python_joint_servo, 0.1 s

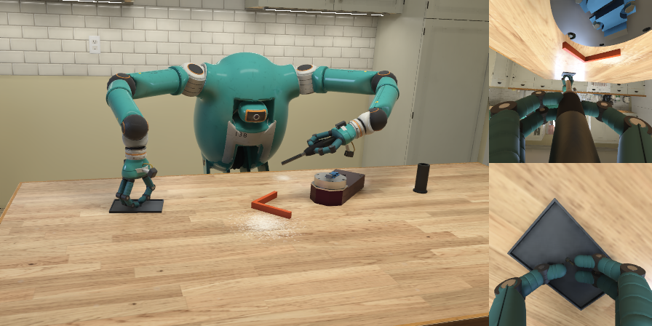R joints 87 79 -72 70 96 -76 62, 567 -467 5, 0 1 -100, 63 -78 -1, 10, tips 0 -14 129, 12 13 131, -12 13 131. L joints 104 69 -88 86 -11 47 -1, 576 67 158, 1 -92 -40, 100 2 -1, 19, tips 0 20 129, 12 -17 130, -12 -14 130. Torso joints 384. Base. Camera 1915 -524 527, -92 26 -28, 26 97 4
right.servo_j([1.521, 1.383, -1.252, 1.230, 1.673, -1.323, 1.090])
right.gripper.move(0.010)
right.move_thumb(0.000, -0.014, 0.129)
right.move_index(0.012, 0.013, 0.131)
right.move_middle(-0.012, 0.013, 0.131)
left.servo_j([1.819, 1.199, -1.528, 1.504, -0.200, 0.812, -0.010])
left.gripper.move(0.019)
left.move_thumb(0.000, 0.020, 0.129)
left.move_index(0.012, -0.017, 0.130)
left.move_middle(-0.012, -0.014, 0.130)
torso.move(0.384)
base.move(0.000, 0.000, 0.000)

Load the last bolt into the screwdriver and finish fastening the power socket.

right.servo_j([1.525, 1.390, -1.249, 1.237, 1.674, -1.330, 1.092])
right.gripper.move(0.011)
right.move_middle(-0.012, 0.013, 0.130)
left.servo_j([1.821, 1.200, -1.528, 1.505, -0.201, 0.811, -0.008])
left.gripper.move(0.004)
left.move_thumb(0.000, 0.007, 0.123)
left.move_index(0.012, -0.002, 0.121)
left.move_middle(-0.012, -0.006, 0.126)
